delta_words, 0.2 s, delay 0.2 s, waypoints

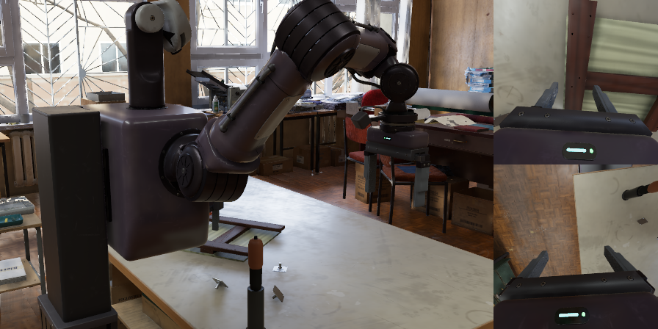R 277 270 995, 0 100 0, -54 0 84, 110. L -123 575 1669, -1 100 1, 43 -1 90, 68. Base. Camera 651, 0 21 98, 100 0 0

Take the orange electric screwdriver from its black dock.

R right 1 tipaway 0 L left 1 up 13 tipaway 0
